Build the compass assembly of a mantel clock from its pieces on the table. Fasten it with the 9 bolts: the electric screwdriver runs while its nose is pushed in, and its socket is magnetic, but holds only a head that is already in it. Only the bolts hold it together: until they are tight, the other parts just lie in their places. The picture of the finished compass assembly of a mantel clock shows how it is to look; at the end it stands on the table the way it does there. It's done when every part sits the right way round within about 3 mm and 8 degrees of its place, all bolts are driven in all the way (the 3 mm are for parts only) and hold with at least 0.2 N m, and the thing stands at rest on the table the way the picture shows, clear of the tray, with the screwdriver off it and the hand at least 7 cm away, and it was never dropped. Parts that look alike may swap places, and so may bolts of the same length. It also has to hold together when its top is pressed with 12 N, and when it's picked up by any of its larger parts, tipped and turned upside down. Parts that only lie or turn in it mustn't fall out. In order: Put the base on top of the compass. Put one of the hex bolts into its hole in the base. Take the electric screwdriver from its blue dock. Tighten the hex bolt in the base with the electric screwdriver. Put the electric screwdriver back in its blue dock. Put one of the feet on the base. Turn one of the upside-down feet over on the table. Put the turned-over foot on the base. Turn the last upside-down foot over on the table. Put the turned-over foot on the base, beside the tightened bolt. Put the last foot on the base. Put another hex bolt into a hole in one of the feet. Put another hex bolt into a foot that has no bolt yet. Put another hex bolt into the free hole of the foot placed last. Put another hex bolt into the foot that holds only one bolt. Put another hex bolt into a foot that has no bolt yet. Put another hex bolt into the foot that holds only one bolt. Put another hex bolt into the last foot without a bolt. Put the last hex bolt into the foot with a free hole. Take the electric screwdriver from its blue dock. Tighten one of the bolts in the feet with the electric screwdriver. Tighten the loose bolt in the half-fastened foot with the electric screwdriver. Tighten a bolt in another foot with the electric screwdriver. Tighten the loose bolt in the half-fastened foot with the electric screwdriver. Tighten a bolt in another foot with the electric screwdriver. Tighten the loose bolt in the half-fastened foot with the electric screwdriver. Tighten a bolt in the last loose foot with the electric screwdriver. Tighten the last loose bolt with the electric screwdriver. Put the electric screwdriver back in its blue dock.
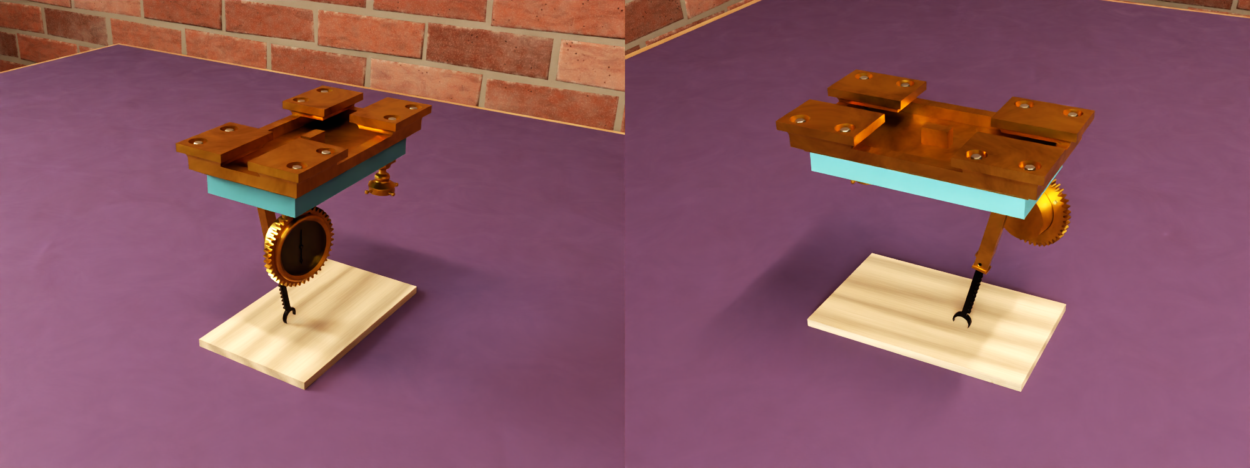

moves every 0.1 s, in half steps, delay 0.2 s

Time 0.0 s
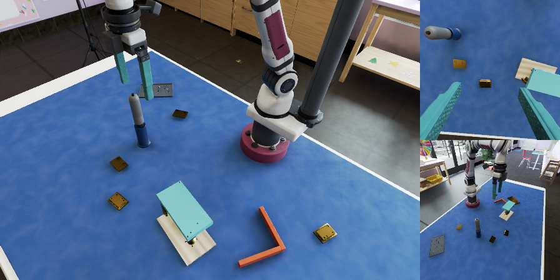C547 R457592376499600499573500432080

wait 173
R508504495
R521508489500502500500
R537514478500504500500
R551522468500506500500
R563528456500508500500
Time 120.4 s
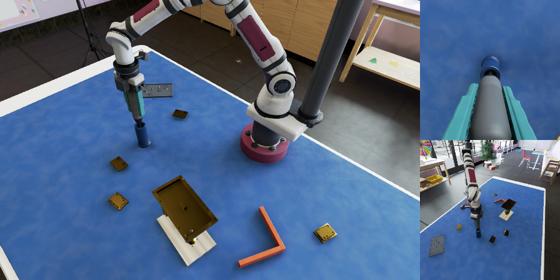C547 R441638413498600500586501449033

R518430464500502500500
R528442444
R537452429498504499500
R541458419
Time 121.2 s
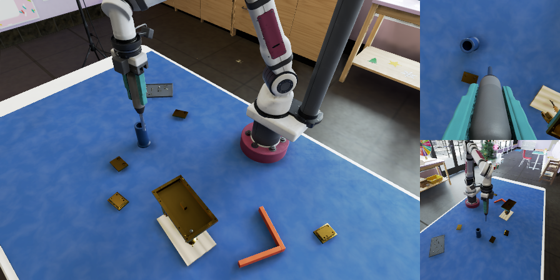C547 R452613391498600500585502447033

R540470409
R539474411498504499500
R542480411
R544486407497504498500
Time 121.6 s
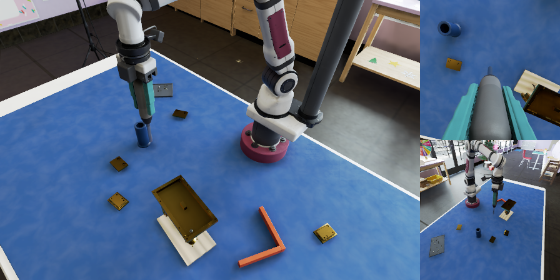C547 R461607373498600500584502445033

R543490404
R542492406498504499500
R544496407498504499500
R547498402498504499500
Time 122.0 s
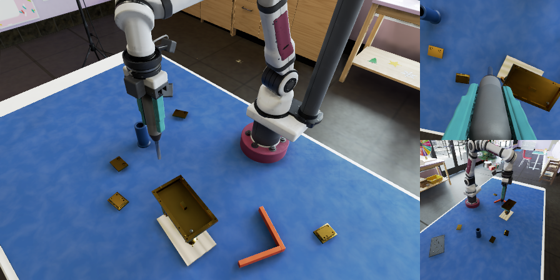C547 R470604354498600500582501443033

R547500398498504499500
R547500398
R547500402496504500500
R544502410
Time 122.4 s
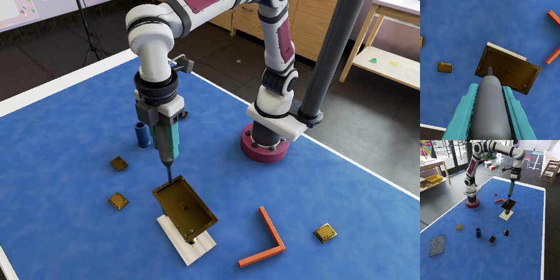C547 R479604334499600500580501441033

R539506418497504501500
R528510437
R517512458
R510512480
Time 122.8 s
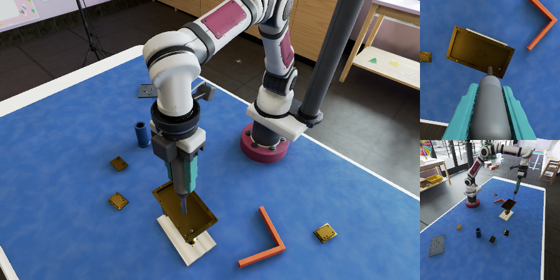C547 R488605316498600500579501439033

R506510494
hold
hold
hold
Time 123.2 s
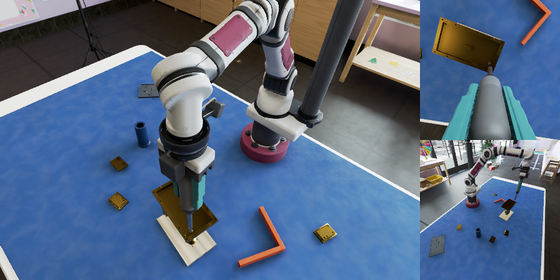C547 R490607313499600499579500439033

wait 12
R500502500
R501508503
R501516506
R501520506
R501518503
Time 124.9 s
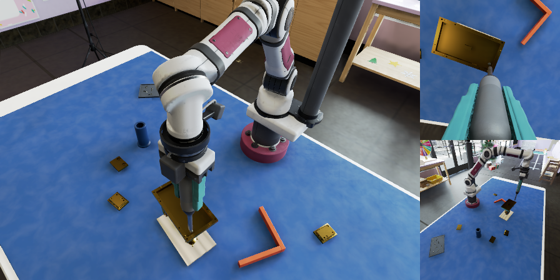C547 R490609313499600499579500438033

R501510503
R501506503
R499504502
R498502499
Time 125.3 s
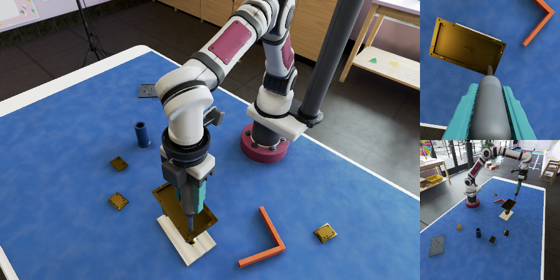C547 R490612314499600499579500438033

R500502500
R500502500
R500504500
hold
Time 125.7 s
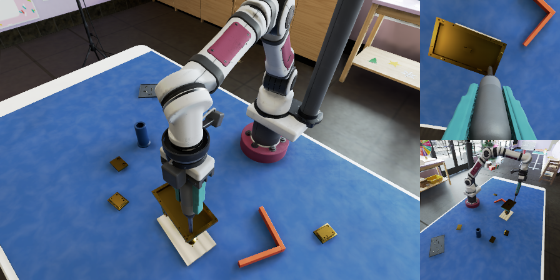C547 R490613314498600498579500438033

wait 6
R500504500
R501506498
R501508498
hold
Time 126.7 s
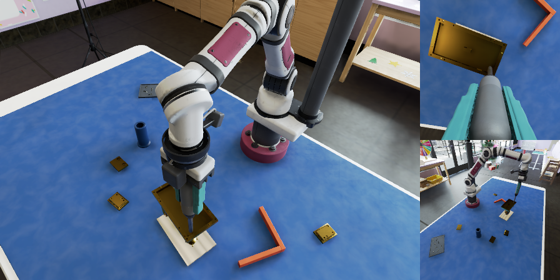C547 R490613314498600499579500438033

R500508500
hold
hold
hold
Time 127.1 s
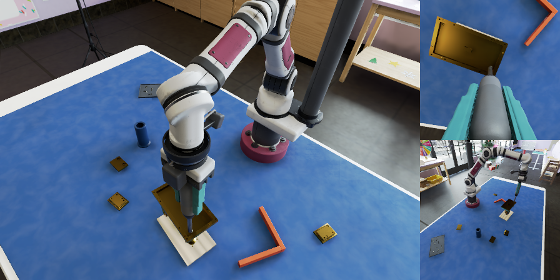C547 R490614314498600499579501438033

R501508498
hold
hold
R501506498
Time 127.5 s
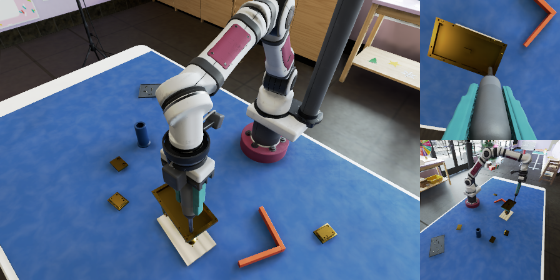C547 R490614314499600499579501438033

R501508498
hold
hold
hold
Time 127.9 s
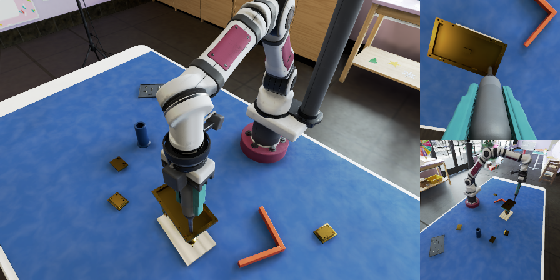C547 R490614314498600499579501438033

R501508498
hold
hold
hold
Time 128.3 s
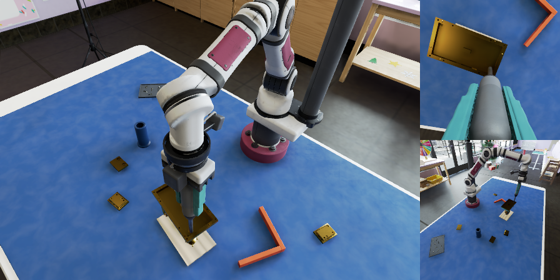C547 R490615314498600499579501438033

hold
R500508500
hold
hold
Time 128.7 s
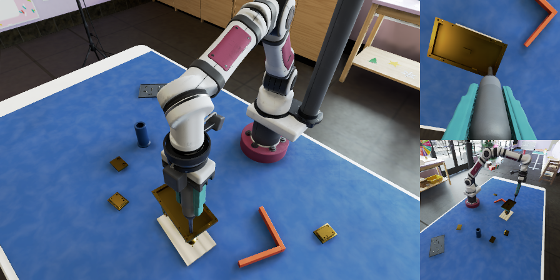C547 R490615314498600499579501438033

hold
hold
R501508498
hold
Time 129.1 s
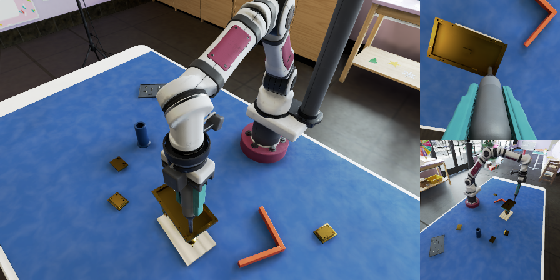C547 R490615314498600499579501438033

R501508498
hold
R501510498
hold
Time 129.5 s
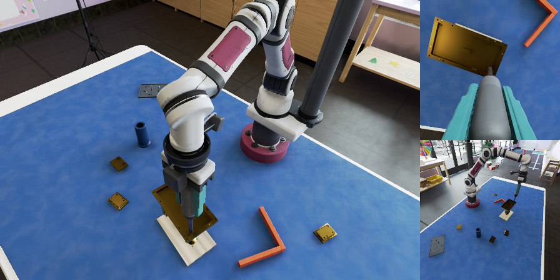C547 R490615314498600499579501438033

hold
R500508500
hold
hold
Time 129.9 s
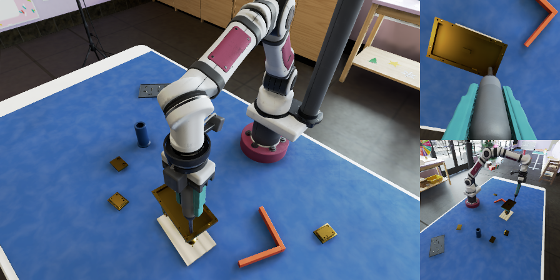C547 R490615314498600499579501438033

R501508498
hold
hold
R501510498
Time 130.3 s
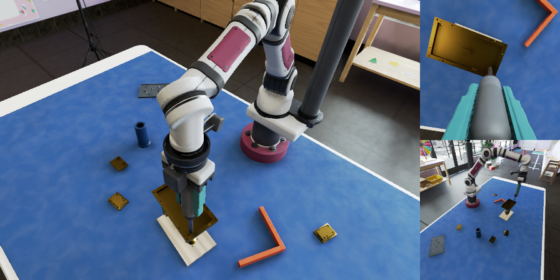C547 R490615314498600499579501438033

hold
R501508498
hold
hold
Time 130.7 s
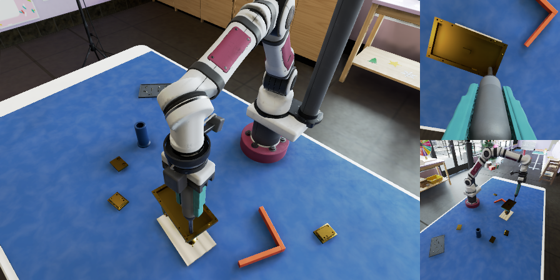C547 R490616314498600499579501438033

R500508500
hold
hold
R501508498
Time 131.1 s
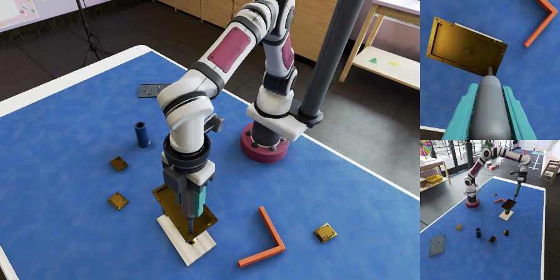C547 R490616314498600499579501438033

hold
R501508498
hold
hold
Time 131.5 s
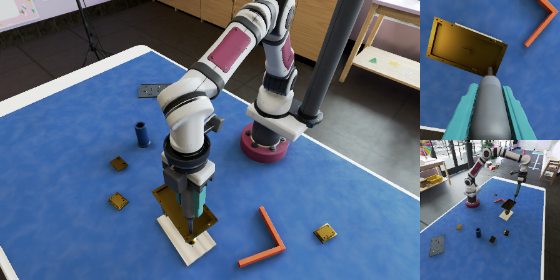C547 R490616314498600499579501439033

hold
hold
hold
hold
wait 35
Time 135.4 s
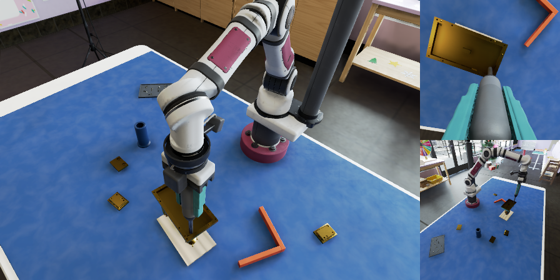C547 R490616314498600499579501438033

hold
hold
hold
hold
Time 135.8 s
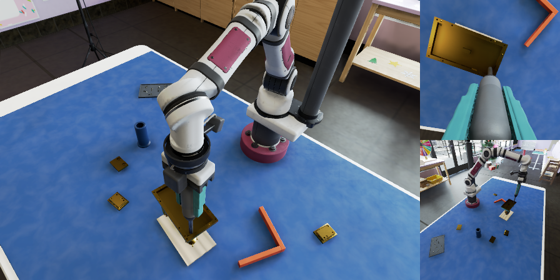C547 R490616314498600499579501438033

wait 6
R500506500
R498502499
R500494500
R501484498
R500474500
R496464507
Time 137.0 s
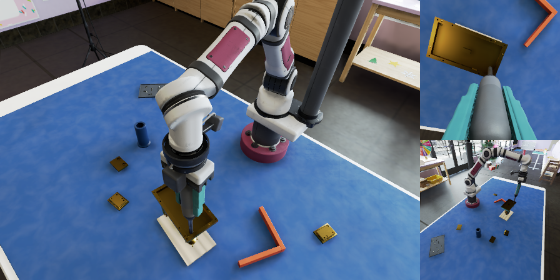C547 R490615314499600499579500438033

R488464523
R480470544501498498500
R468482567
R459492585500496500500
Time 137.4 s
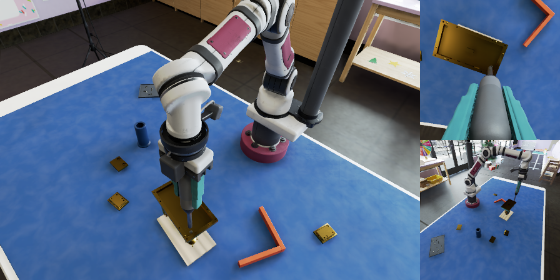C547 R488608317499600498579500439033

R455496595502496501500
R453496598
R454498596503496499500
R454500596
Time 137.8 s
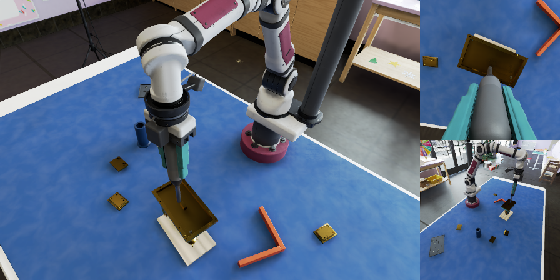C547 R480607334499600498580500441033

R452500600503496499500
R449500600
R449504598503496502500
R452508595503496502500
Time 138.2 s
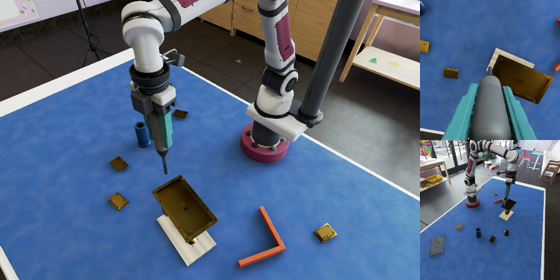C547 R470607354500600498582499443033

R455512595502496501500
R457518591502496501500
R457524591
R458526589503496499500
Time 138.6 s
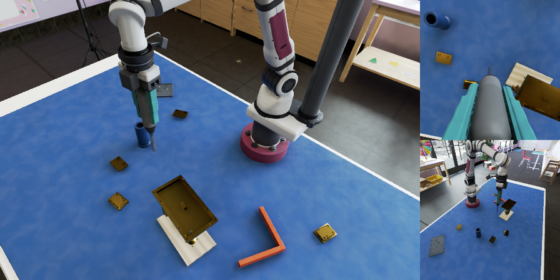C547 R460609374499600498583500445033

R459526588
R459528588503496502500
R461532589
R463534583502498501500
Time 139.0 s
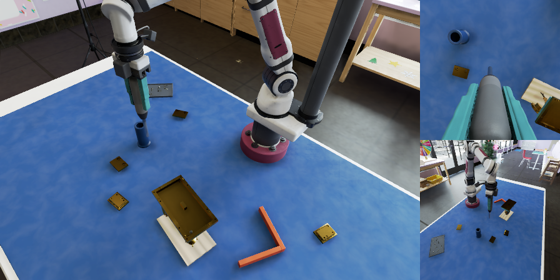C547 R451615392500600499585500447033

R464530572502498501500
R468522558502496501500
R478514543
R488508528
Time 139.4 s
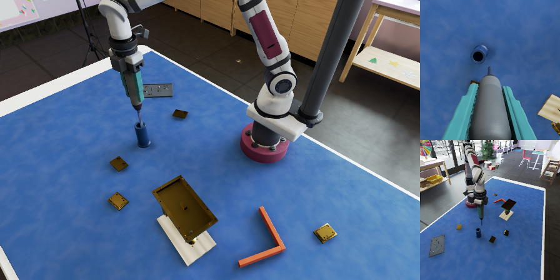C547 R444621408499600499586500448033

hold
hold
R500498500
hold
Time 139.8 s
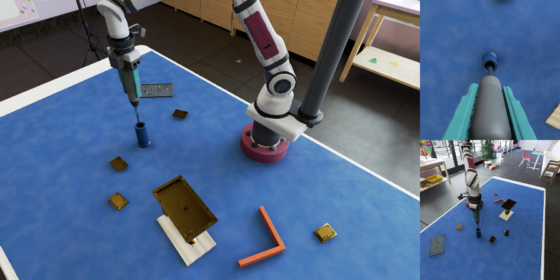C547 R442623413499600500586501449033

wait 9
R500500500
R500504500
R497510501
R497520501
R499532502
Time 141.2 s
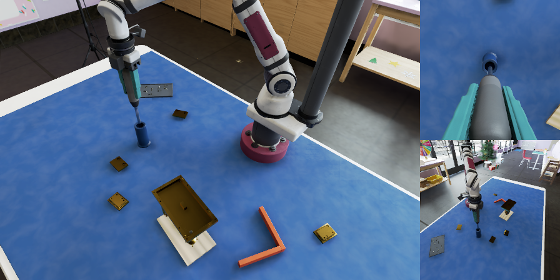C547 R441624413499600500586501449033

R499548502
R497560501
R498562499
R498562499
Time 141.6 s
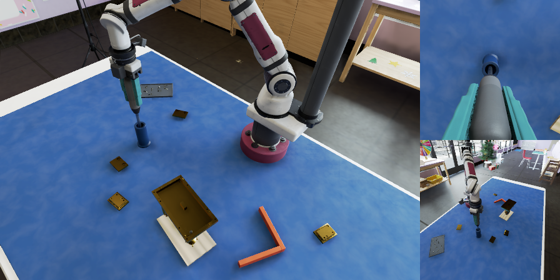C547 R441634413499600500586501449033

R499552497
R501540498
R503526499
R503516499
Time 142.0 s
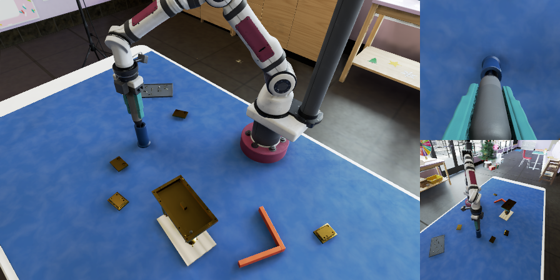C547 R441646413499600500586501449033

R501508498
hold
hold
hold
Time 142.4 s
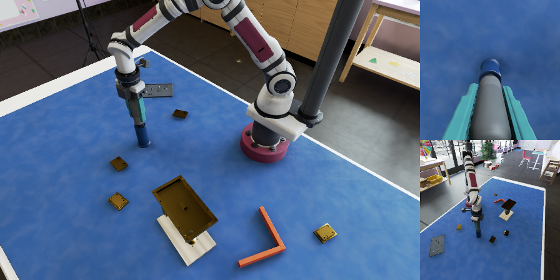C547 R441648413499600501586501449033

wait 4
R498502499499500502519
hold
hold
R499502497
hold
hold
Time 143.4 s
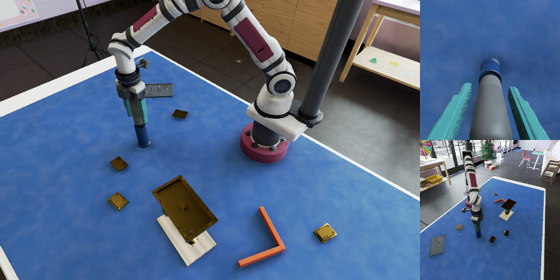C547 R441648413498600500586502449052

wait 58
R500494500
R500484500
R502470501
R503458499
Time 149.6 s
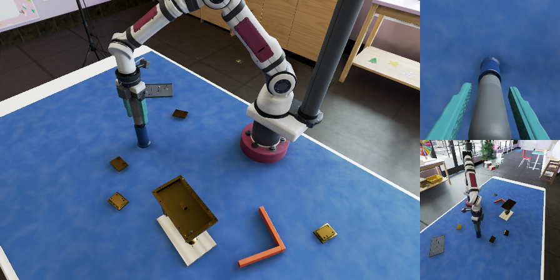C547 R441647413498600500586502449052

R502446501
R498436503
R496434502
R497434498
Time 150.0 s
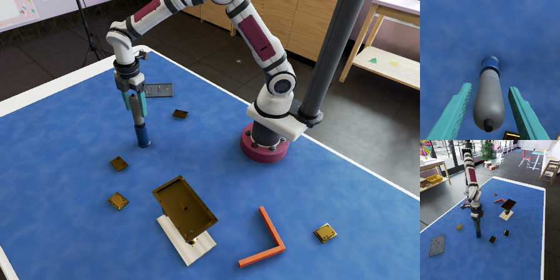C547 R441638413498600500586502449052

R495434492499492497500
R494436487499480497516
R489446476500464500500
R484456464500448500500
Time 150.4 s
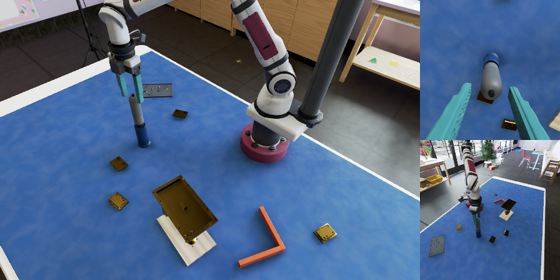C547 R441624412499600500588501453052

R477476457500436500500
R471500456498430499500
R467530458498432499500
R466554460500436500500
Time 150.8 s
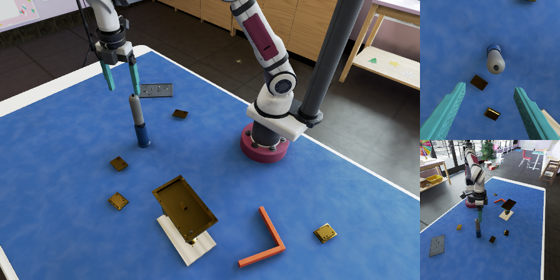C547 R437616405499600500599501490068

R472576461499442502500
R477590465499450502500
R484596469499458502500
R487598475499464502500
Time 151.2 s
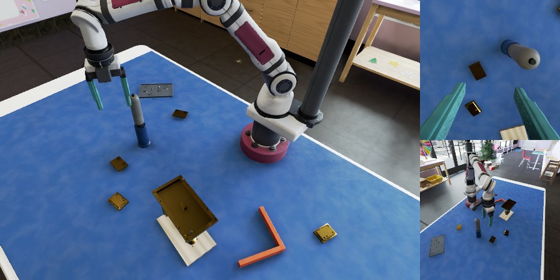C547 R431628397500600500594501534068

R489600476499466502500
R490600478499468502500
R489598479499470502500
R491596480499474502500
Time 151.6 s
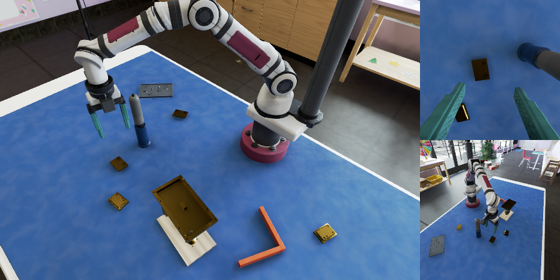C547 R428648392500600500582500557068

R492586483499480502500
R492572490499486502500
R493550496
R497528501499498502500
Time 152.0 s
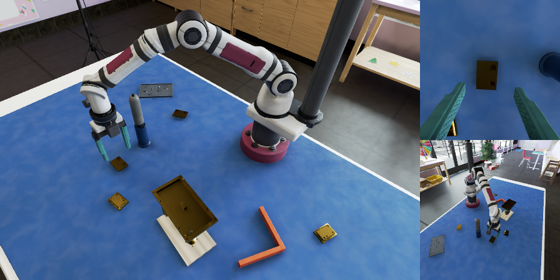C547 R426667388500600500571500571068

R499512502
hold
hold
hold
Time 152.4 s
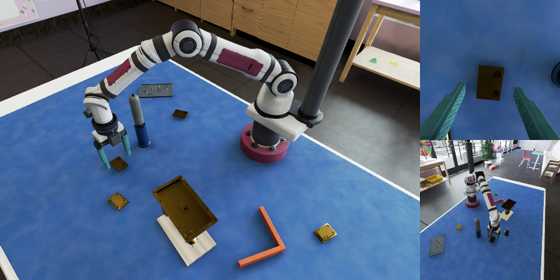C547 R426672388499600499569501572068

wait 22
R499502502
R499508502
R497512501500502500482
R497518501
R497520501498502499500
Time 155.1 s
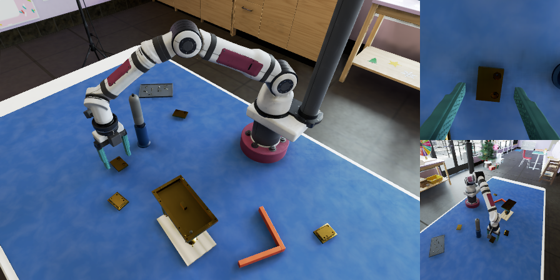C547 R425673388499600499569501572068

R497518501
R497514501
R500510500
R500506500
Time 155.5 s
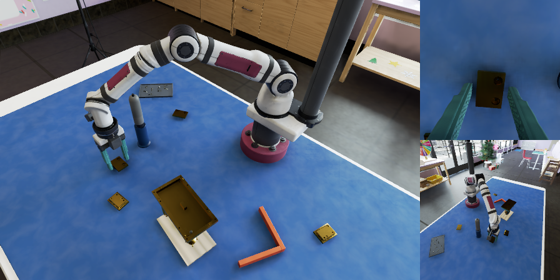C547 R425677389500600499570501571050

hold
hold
R500500500500500500460
R500500500500500500460
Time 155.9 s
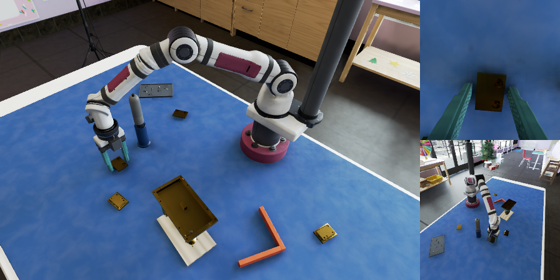C547 R425678389500600499570501571050

R500500500500500500460
R500500500500500500460
R500500500500500500490
R500500500500500500490
R500500500500500500490
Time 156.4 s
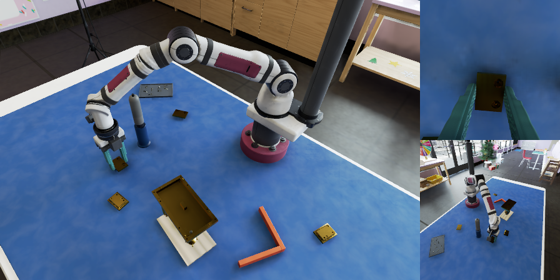C547 R425678389500600499570501571037

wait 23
R500496500
R500490500
R506476494
R515462488
R526450476500502500500
R537444464
